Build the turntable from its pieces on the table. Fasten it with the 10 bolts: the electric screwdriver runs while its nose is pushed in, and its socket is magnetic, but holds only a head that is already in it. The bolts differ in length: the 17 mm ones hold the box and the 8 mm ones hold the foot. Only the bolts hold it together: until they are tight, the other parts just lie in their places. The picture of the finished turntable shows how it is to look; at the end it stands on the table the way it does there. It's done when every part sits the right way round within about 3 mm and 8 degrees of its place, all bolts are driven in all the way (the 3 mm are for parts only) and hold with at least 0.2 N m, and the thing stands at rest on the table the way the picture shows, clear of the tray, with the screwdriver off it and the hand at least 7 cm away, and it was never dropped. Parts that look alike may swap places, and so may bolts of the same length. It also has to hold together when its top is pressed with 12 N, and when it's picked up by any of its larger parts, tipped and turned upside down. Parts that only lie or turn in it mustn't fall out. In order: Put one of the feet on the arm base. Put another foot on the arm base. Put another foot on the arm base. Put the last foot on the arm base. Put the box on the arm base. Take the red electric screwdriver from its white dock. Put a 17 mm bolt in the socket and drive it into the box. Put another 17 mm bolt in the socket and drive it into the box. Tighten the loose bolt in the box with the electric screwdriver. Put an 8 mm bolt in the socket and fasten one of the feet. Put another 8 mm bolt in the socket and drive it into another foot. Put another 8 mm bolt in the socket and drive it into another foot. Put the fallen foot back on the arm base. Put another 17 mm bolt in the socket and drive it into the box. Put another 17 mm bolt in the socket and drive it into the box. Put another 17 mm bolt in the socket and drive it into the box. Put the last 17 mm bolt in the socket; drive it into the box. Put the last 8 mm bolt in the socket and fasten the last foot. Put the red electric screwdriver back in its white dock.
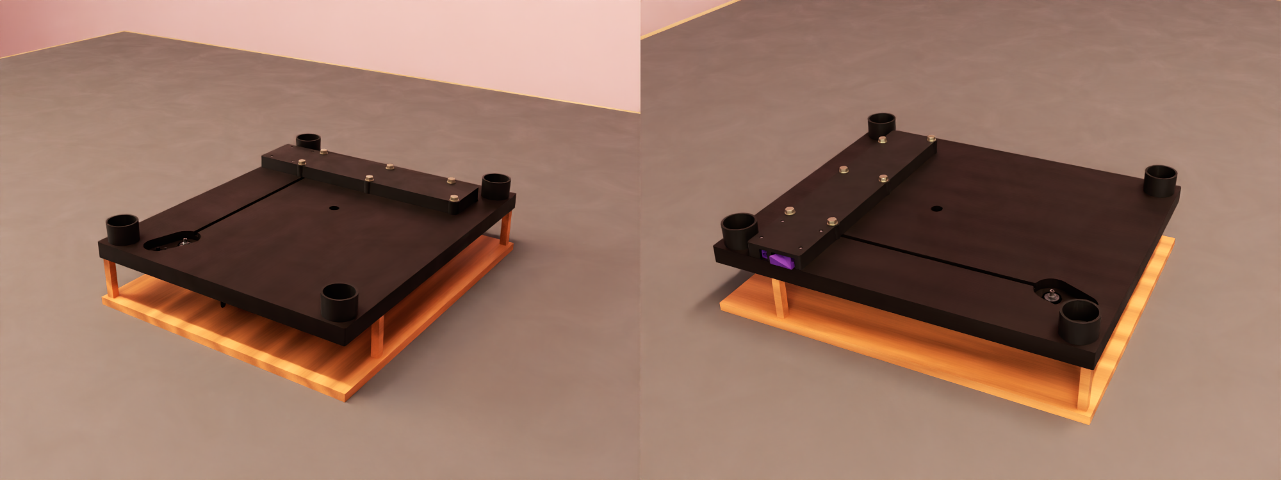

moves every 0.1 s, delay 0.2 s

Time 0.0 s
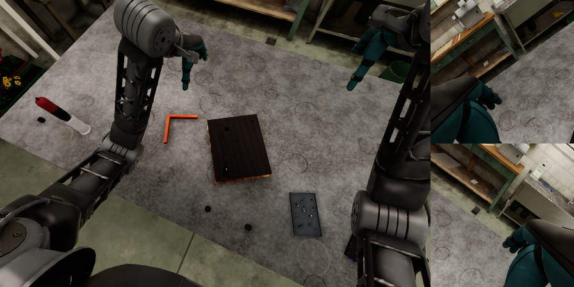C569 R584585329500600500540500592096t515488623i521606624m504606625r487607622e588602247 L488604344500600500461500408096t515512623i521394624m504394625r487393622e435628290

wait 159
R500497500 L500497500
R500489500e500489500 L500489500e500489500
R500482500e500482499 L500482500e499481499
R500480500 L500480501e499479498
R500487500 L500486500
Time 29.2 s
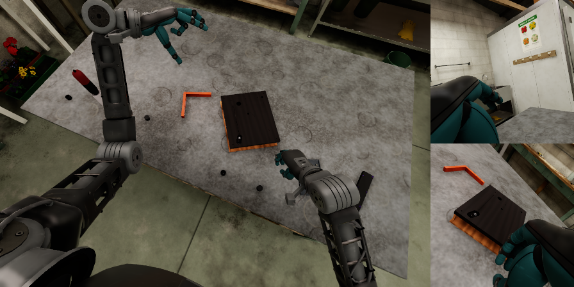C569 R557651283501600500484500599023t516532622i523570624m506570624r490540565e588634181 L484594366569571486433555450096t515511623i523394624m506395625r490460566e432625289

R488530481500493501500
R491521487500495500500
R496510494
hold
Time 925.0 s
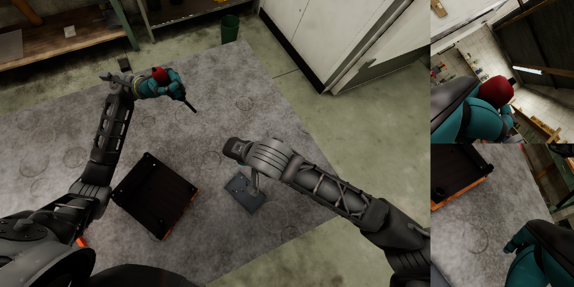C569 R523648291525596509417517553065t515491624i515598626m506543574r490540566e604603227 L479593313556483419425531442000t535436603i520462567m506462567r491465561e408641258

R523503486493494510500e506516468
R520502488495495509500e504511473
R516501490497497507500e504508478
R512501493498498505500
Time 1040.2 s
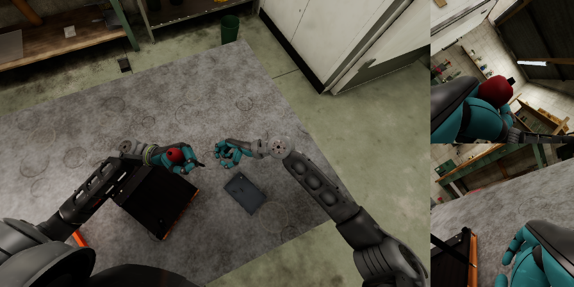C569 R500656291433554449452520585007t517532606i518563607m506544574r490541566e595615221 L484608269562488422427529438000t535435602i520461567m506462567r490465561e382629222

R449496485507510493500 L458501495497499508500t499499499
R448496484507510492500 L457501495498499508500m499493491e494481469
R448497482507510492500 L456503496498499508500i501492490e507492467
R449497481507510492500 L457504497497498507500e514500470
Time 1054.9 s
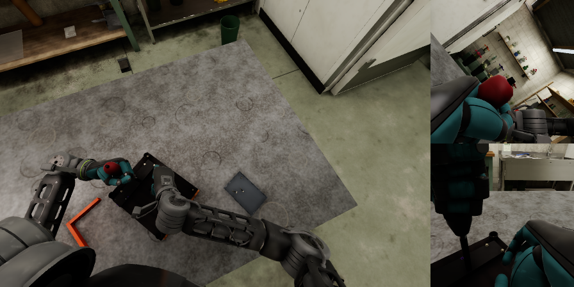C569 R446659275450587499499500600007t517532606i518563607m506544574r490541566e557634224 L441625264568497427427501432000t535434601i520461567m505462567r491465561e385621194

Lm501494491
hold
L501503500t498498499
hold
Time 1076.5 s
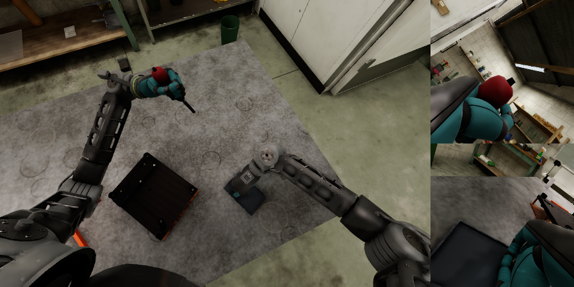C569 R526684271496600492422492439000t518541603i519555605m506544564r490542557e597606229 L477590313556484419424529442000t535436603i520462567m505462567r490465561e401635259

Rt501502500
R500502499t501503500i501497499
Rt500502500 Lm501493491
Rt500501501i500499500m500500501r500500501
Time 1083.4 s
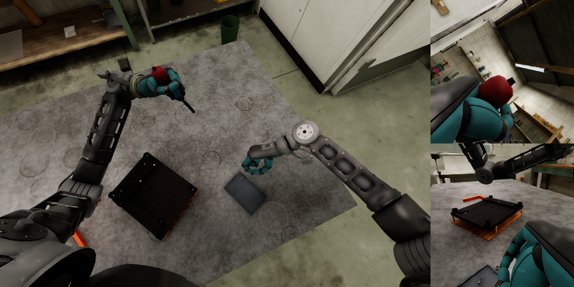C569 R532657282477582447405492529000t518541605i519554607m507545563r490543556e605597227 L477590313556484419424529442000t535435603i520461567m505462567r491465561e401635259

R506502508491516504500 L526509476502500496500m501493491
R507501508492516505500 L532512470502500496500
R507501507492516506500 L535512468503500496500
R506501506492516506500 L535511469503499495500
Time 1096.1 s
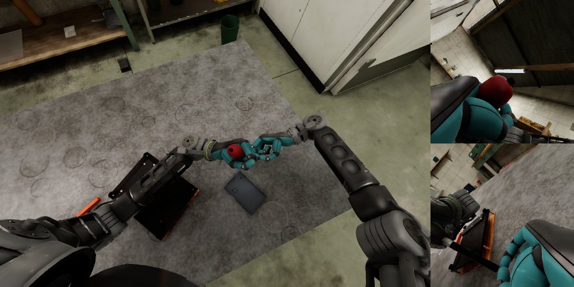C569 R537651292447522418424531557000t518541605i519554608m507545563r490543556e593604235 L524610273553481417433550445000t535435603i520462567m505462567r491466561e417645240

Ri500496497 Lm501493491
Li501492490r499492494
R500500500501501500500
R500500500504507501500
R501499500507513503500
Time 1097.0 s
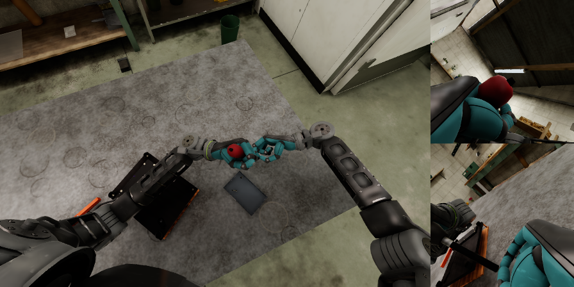C569 R537651292433529432435522573000t518542604i519555608m507545563r490543556e600606226 L524610273553481417433550445000t535435603i520461567m506462567r490465561e417645240

R501501498510516504500 Lm500493491
R501501498510516503500
R501500499509516503500t501505497
R501500499509516503500i501495497
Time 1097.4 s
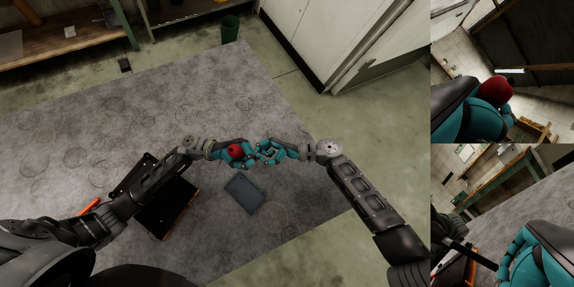C569 R537651293418533454454507588000t519542604i519555608m507545563r490543556e607608212 L524610273553481417433550445000t535435603i520462567m506462567r490466561e417645240

R500500499509516503500t500505498
R500500498509516504500
R500500498509516504500e494516468 Li501492490
R500500499510516503500t500502499i501496498
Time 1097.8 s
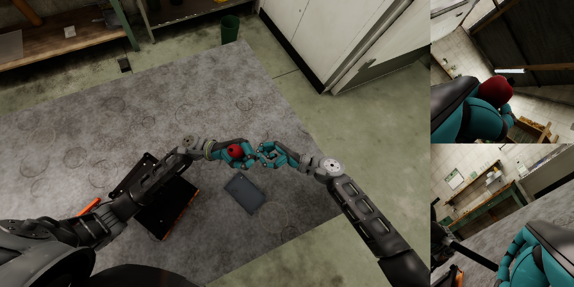C569 R537651293409534476473495596000t519542604i519555608m507545563r490543556e609612199 L524610273553481417433550445000t535435603i520462567m506462567r490466561e417645240

R499500499510516503500m500500502r500499502e483523467
R500500498509516503500m500500503e476527466
R499500498509516504500r500499503
R499500499510516504500t500501500m500499502e465528469 Lm499493491
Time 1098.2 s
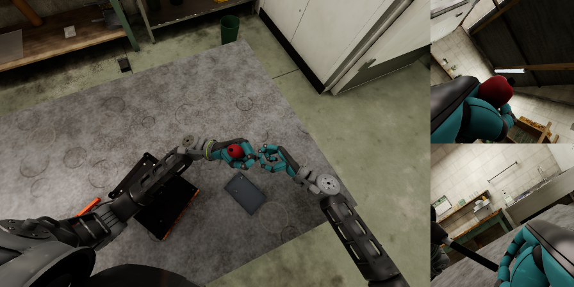C569 R537651294405531506500478598000t518542604i519555608m507545564r490542557e605619185 L524610273553481417433550445000t535435603i520462567m506462567r490465561e417645240

R499500499510516503500t500502500i501496498r500500501e457529470
R498501498509516503500t500503500m500500499r500500499
R498501499509516504500t500504499i500495497m500501498r500501498 Li500492489
R498500499510516504500i500495497m500501498
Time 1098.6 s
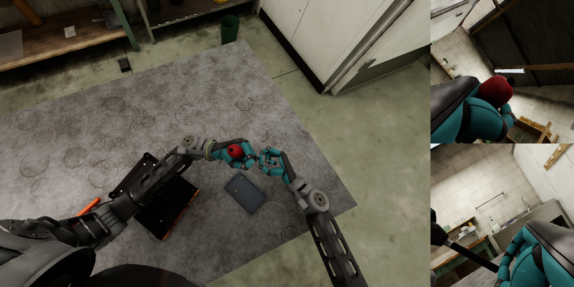C569 R537651294409524533524466591000t518542604i520553608m507544566r490542559e591631172 L524610273553481417433550445000t535435603i520462567m505462567r490466561e417645240

R498501499510516503500t500503499m500500498
R498501499509515503500t500502499i500497498m500499500 Lm500493491
R498500500505509502500m500500502r500499501
R499500501502503501500i501496498m500500502 Lm501493491
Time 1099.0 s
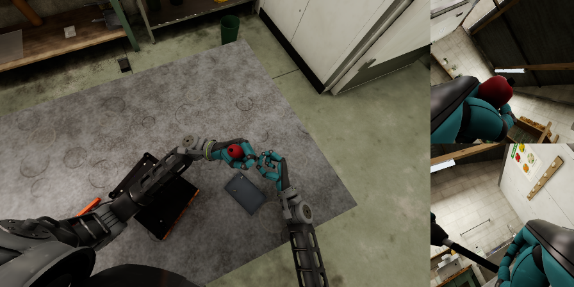C569 R537651294418514556546455577000t518543605i519553607m507545564r490543557e568640162 L524610273553481418433550445000t535435603i520461567m505462567r490465561e417645240

R502500501500500500500t501503499m500500501 Li501492489
R501500500t501504498i501495497m500500499r500501499
Rm500500498
Rm500501498r500501498
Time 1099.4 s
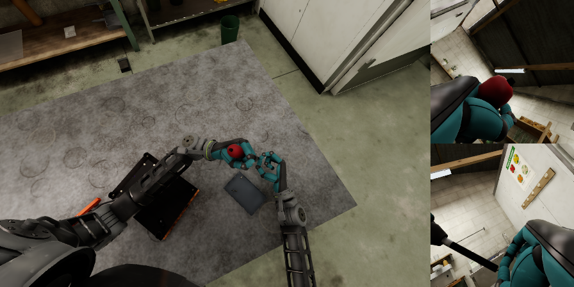C569 R537651294421511561550454573000t518542605i519553607m507544566r490542558e558642161 L524610273553481418433550445000t535435603i520461567m506462567r490465561e417645240

Li502492489
hold
Rm500500499 Lr500492494
hold
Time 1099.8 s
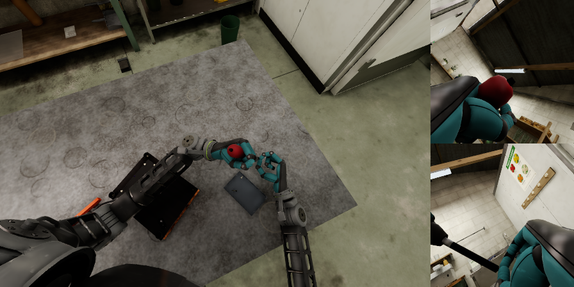C569 R537651294421511561550454573000t518542605i519553607m507545563r490543556e559642161 L524610273553481418433550445000t535435603i520462567m506462567r490466561e417645240

hold
hold
R500500500501500500500
R500501500
R501502501
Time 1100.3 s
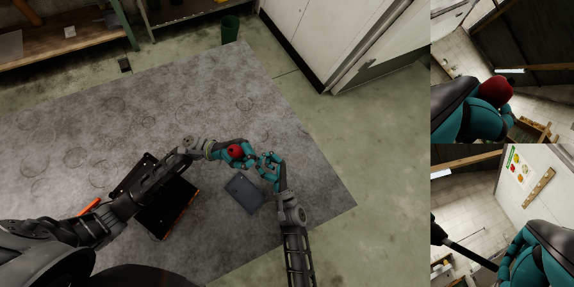C569 R537651294421511561550454573000t518542605i519553607m507545563r490543556e559642161 L524610273553481417433550445000t535435603i520462567m506462567r491465561e417645240

R501502501 Li501492490r499492494
R501501501
hold
hold
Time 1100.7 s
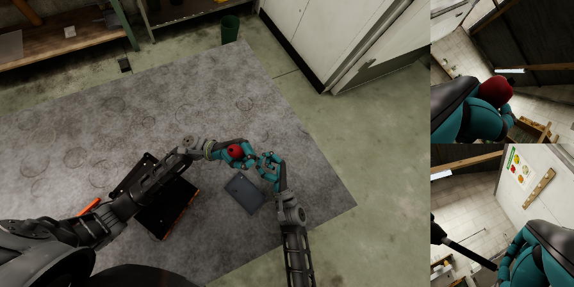C569 R537651294421511561550453573000t518542605i519553607m507545563r490543556e558642161 L524610273553481417433550445000t535435603i520462567m506462567r491466561e417645240

Lm499494491
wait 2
Li500492489
R500501500
R501502501 Lm500493491
R502503501
R503503501
R502503501 Li501492489m501493491
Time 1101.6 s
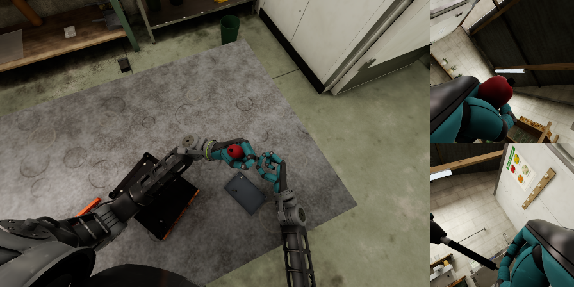C569 R537652295421511561550454573000t518542605i519553607m507545563r490543556e558642161 L524610273553481417433550445000t535435603i520462567m505463567r490465561e417645240

hold
hold
hold
hold
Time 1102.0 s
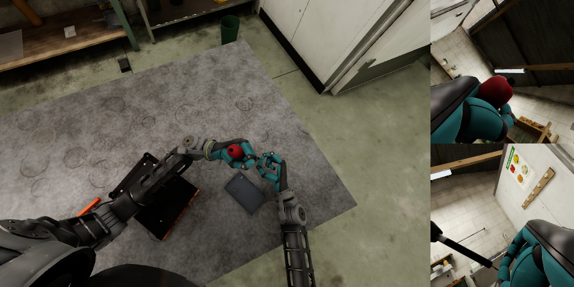C569 R538653295421511561550453573000t518542605i519553607m507545563r490543556e558642162 L524610273553481417433550445000t535435603i520462567m506463567r490466561e417645240

Li502492490
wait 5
Lm500493491
hold
hold
Li501492489
hold
hold
hold
hold
Lm499493491
hold
Li500492490
hold
Lm500493491
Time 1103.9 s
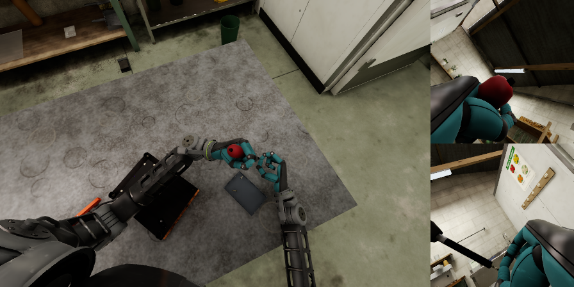C569 R538653295421511561550453573000t518542605i519553607m507545563r490543556e558642162 L524610273553481417433550445000t535435603i520462567m505463567r490466561e417645240

hold
hold
hold
Li501492489m501493491
hold
hold
Li502492490
hold
hold
hold
hold
Lm500493491
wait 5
Li501492489
hold
hold
hold
hold
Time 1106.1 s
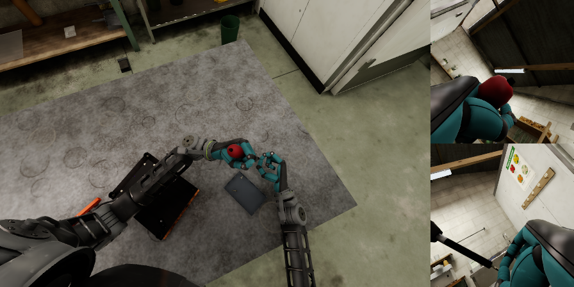C569 R538653295421511561550453573000t518542605i519553607m507545563r490543556e558642162 L524610273553481417433550445000t535435603i520462567m506463567r490466561e417645240

hold
Li500492490
hold
hold
Lm499493491
hold
hold
Li501492489m500493491
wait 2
Li502492490
Lm501493491
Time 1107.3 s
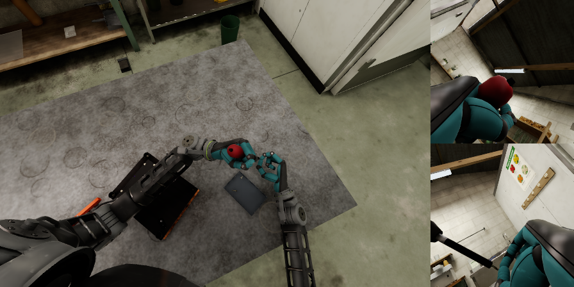C569 R538653295421511561550453573000t518542605i519553607m507545563r490543556e558642162 L524610273553481417433550445000t535435603i520462567m505463567r490465561e417645240

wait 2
Rm500500501
Rt500499500i500500499m500500502r500499503
Rt500492502i499507500m500499507r500498508
Rt500489502i499510501m499499510r500499507
Rr500499506
Rm500500505r500499504
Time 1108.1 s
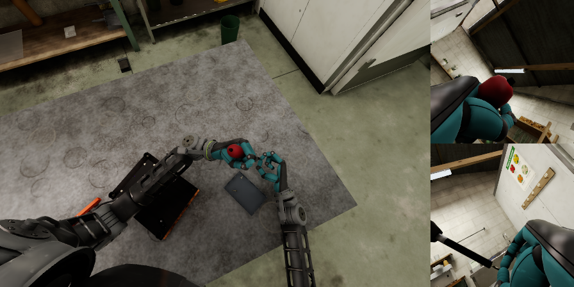C569 R538653295421511561550453573000t518538606i519557607m507544567r490541561e558642162 L524610273553481417433550445000t535435603i520462567m506463567r490466561e418645240

Rm500500502
hold
Li501492490
Lm500493491
R501500500 L499499500
R503500498 L498496500
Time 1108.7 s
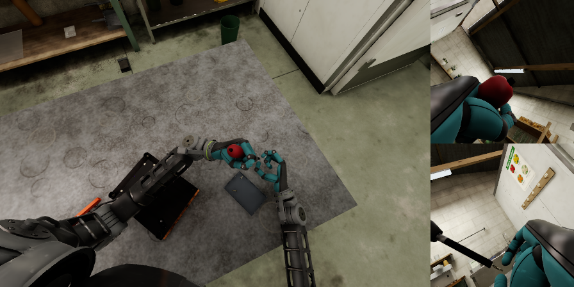C569 R538653295421511561550453573007t518532607i518563608m506544574r490540566e558642162 L524610273553481417433550445000t535435603i520462567m506463567r490465561e418645240

R506499496e496500496 L496493499
R509498492 L494490498
R510499491499499500500 L493490498
R508500495497497499500 L496494499m499493492
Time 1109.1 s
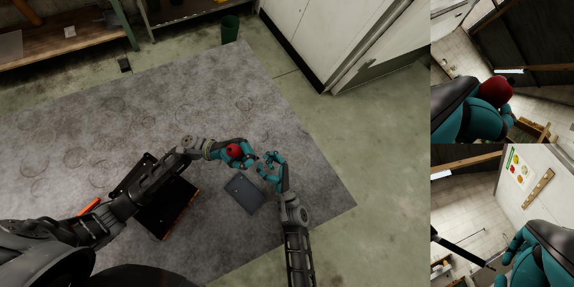C569 R540653294421511561550453573007t518531607i518563608m506544574r490540566e557642161 L523608272553481417433550445000t535435603i520462567m506463567r490465561e417645240

R506500499495494497500
R505499501493493496500 Li500492489
R505499500493493496500
R505499500494493497500 Lm500493491
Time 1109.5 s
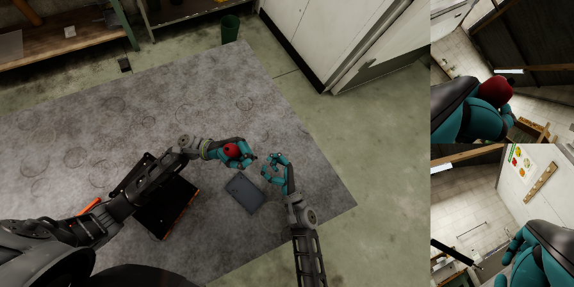C569 R543653291418516555544456578007t518531607i518563608m506544574r490540566e564640159 L521606272553481417433550445000t535435603i520462567m505462567r490465561e415644240

R504500501494494497500 L500499500
R505499502494494496500
R505498501495493495500
R504498501495493495500 Li501492489m501493491
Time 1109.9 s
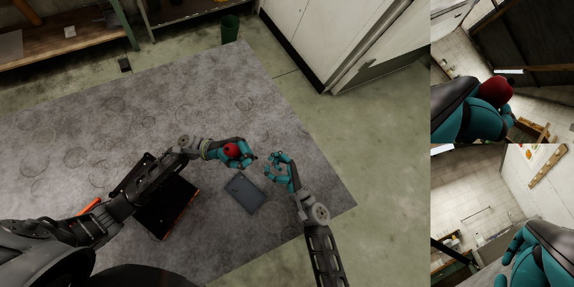C569 R545653291414525545534462586007t518531607i518563608m506544574r490540566e578636161 L521606272553481417433550445000t535435603i520462567m505462567r490465561e415644240

R503499501495493496500 Lr500492494
R504498501494493495500
R500498501494494495500 L496499500501500501500i502492490
R490499501495494495500 L488499500500499503500
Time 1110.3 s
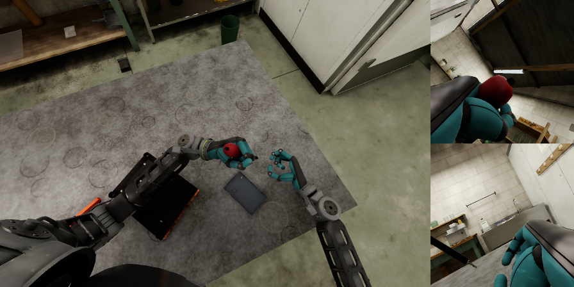C569 R546653291412534534523467592007t518531607i518563608m506544574r490540566e591630165 L521606272553481417433550445000t535435603i520462567m506462567r491465561e415644240

R474502500496493495500 L477500500499499505500
R459502501496493495500 L466502499499499506500
R451502501495494494500 L460503499499499506500
R450503500495494494500e520481537 L459503499498498507500
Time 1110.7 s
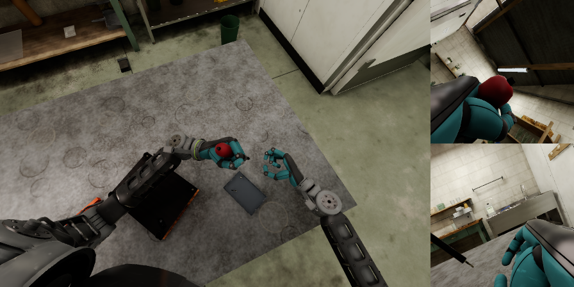C569 R539654291413543522511473596007t518531607i518563608m506544574r490540566e600624171 L514606272555482418431546444000t535435603i520462567m506462567r491465561e410643238

R454503498496494494500 L461502499498499507500
R462502498497495495500e513482537 L467501498499499505500
R468501498498495497500e502495526 L473500499499499504500i501492489
R469500497497495497500e489512513 L475499498499500504500m500493491
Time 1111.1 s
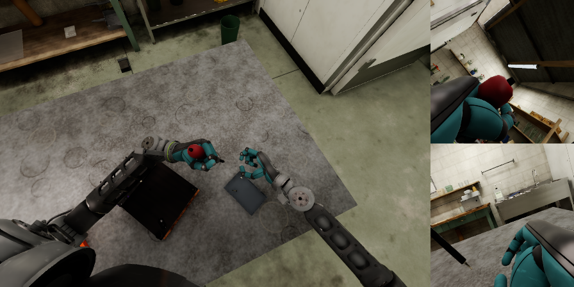C569 R519655290415552512501478598007t518531607i518563608m506544574r490540566e607617186 L497608271559485420429537441000t535435603i520462567m506462567r491465561e393637232

R462500498497495495500 L470501498499500505500r499492494
R455499499497495494500 L462503499498499507500
R450500499497494494500 L458502498498499507500e471473480
R450500499497494494500 L459501497498499507500
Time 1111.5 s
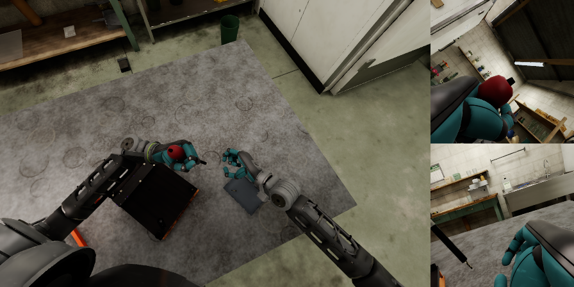C569 R504655289418557504492482598007t518531607i518563608m506544574r490540566e603620193 L485608271561488422427531439000t535435603i520462567m506462567r491465561e383631226

R449500499497494493500 L460501498498499507500
R448500498497493493500 L459502499498499507500
R446499497498493493500 L458502500498499507500m499494491
R447498498498494493500 L459501500498499507500i500492489e497487476
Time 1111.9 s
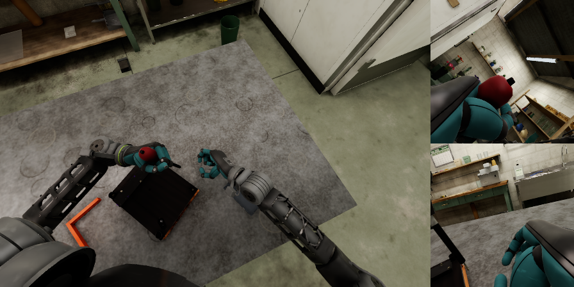C569 R482656288424564494482488598007t518531607i518563608m506544574r490540566e588631200 L468609270564491423426520436000t535435603i520462567m506462567r491465561e372620217

R446496497498496492500e460507527 L459501498498499507500e508497472
R446497496499498491500 L459501497497498507500e514503472
R447498494500500491500e455505521 L459501497498499507500e516507478
R449498492500500491500 L460502498498499506500i501492489e516509485
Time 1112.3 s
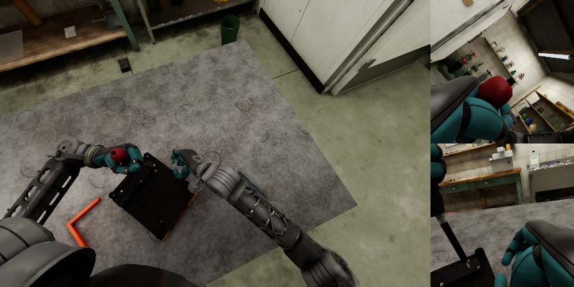C569 R460655287432572486473494596007t518531607i518563608m506544574r490540566e571636212 L450610269566495425426510433000t535435603i520462567m505463567r490465561e371614206

R461502494501500490500 L469508500498499505500m501493490e511507492
R475508496501501490500e475496513 L480515501499500503500
R488510497500501490500e489492517 L491516500
R496508499500500490500e497488520 L498513500
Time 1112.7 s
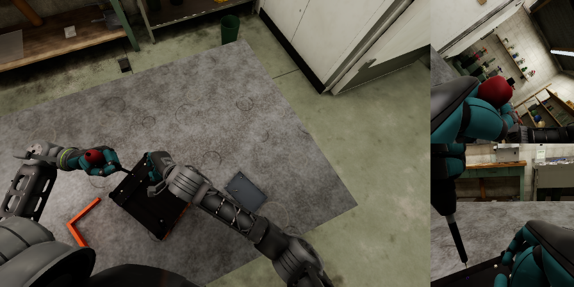C569 R441656284443581486473497596007t518531607i518563608m506544574r490540566e553637220 L435612269568498427427501431000t535435603i520462567m505463567r490465561e377616198

R499505500500500494500 L501507501501500501500i502492489
R500502500
Re501499503
Lr500492493
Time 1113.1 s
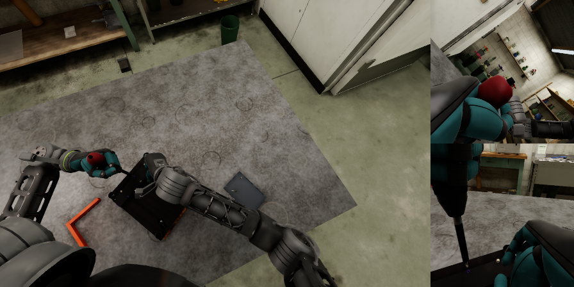C569 R439659284452587487473500596007t518531607i518563608m506544574r490540566e550633226 L434617269568498427427501432000t535435603i520462567m506463567r490465561e377616198

hold
hold
Lm500493491
hold
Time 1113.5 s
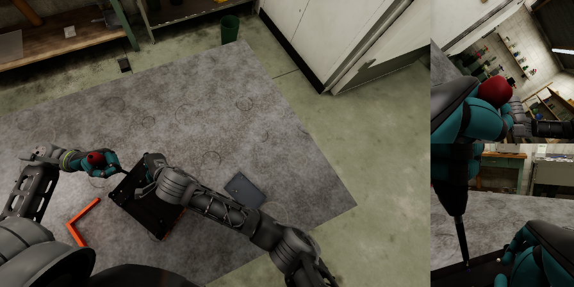C569 R439659283452587487473500596007t518531607i518563608m506544574r490540566e550633227 L434617269568498427427501432000t535435603i520462567m506463567r491466561e377616198

Li501492489
hold
Lr499492493
hold
hold
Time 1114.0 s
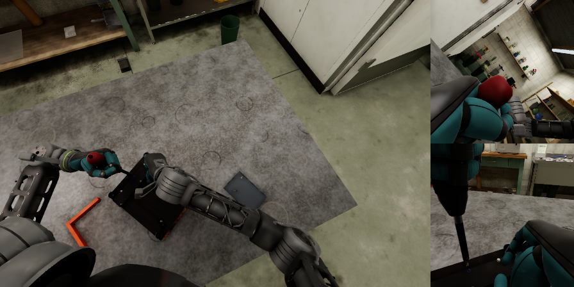C569 R439659283452587487473500596007t518531607i518563608m506544574r490540566e550633227 L434617269568498427427501432000t535435603i520462567m505463567r490466561e377616199

hold
Lr499492494
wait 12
Li500492490
hold
Lr500492494
hold
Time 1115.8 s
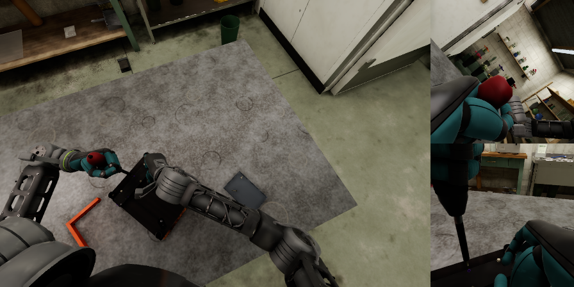C569 R439659283452587487473500596007t518531607i518563608m506544574r490540566e551633227 L434617269568498427427501432000t535435603i520462567m505463567r490466561e377616199

Li501492489
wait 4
Li502492489r500492493
hold
hold
hold
Lr499492493
hold
hold
hold
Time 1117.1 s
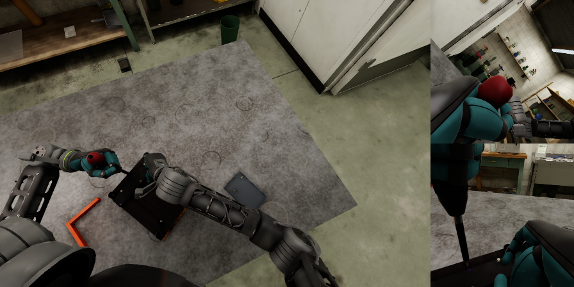C569 R439659283452587487473500596007t518531607i518563608m506544574r490540566e551633227 L434617269568498427427501432000t535435603i520462567m506463567r491466561e377616199

hold
L500500500
L501501500r499492494
L502502500i501492490
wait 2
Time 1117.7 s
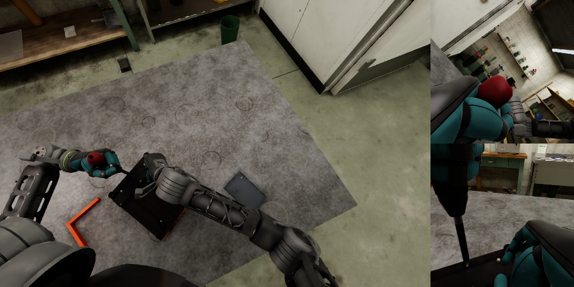C569 R439659283452587487473500596007t518531607i518563608m506544574r490540566e551633227 L434617269568498427427501432000t535435603i520462567m505463567r491466561e377616199

L500501500
L500503500
L500504500
L500503500
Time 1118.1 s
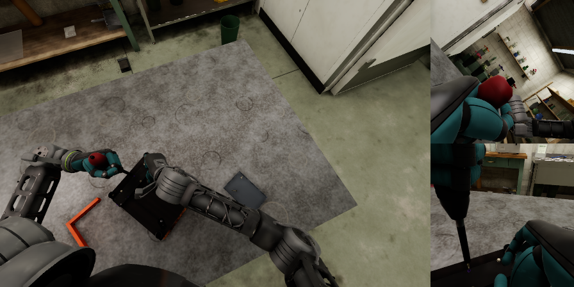C569 R439659283452587487473500596007t518531607i518563608m506544574r490540566e551633227 L434618269568498427427501432000t535435603i520462567m505463567r490466561e378617199

hold
L499501501
L499501501
L500501501
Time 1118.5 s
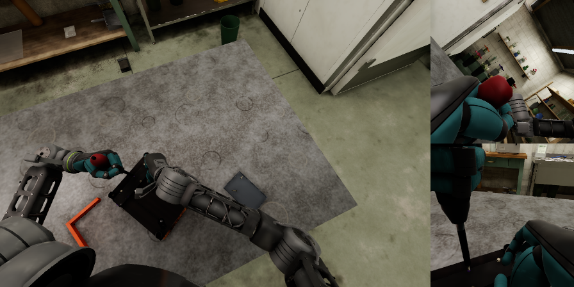C569 R439659283452587487473500596007t518531607i518563608m506544574r490540566e551633227 L434619269568498427427501432000t535435603i520462567m505463567r490466561e378617199

L500501500
hold
L499501499
L499501500
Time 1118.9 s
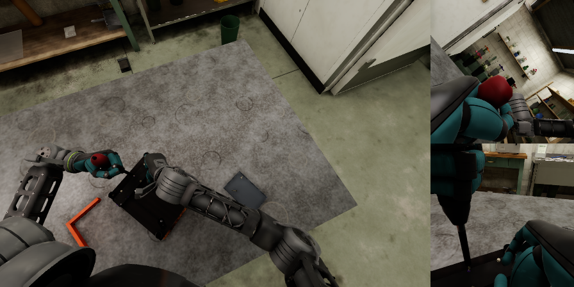C569 R439659283452587487473500596007t518531607i518563608m506544574r490540566e551633227 L434620269568498427427501432000t535435603i520462567m505463567r490466561e378617199

L500503500
L500503501i500492489
L500502501r500492493
L500501500
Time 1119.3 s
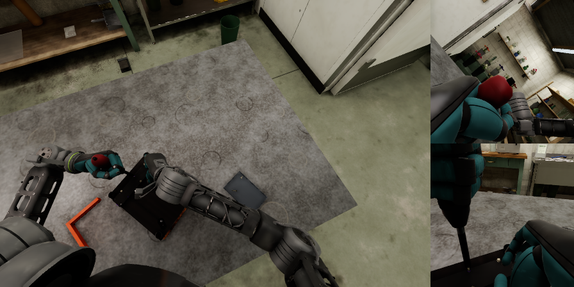C569 R439659283452587487473500596007t518531607i518563608m506544574r490540566e551633227 L434621269568498427427501432000t535435603i520462567m505463567r490466561e378617199

L500501500
L500502500
L500502500i501492489
L500501500
